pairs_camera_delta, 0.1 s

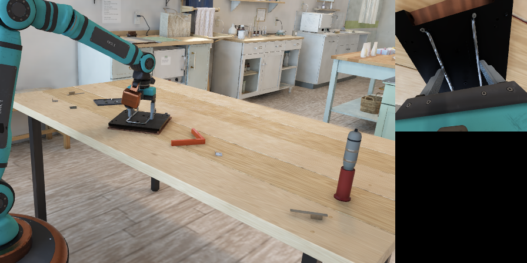R -238 -69 1692, -7 94 32, 99 12 -12, 84. Base. Camera 1297, 7 -94 -32

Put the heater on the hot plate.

position x=+0 y=+3 z=+0 grip=-10
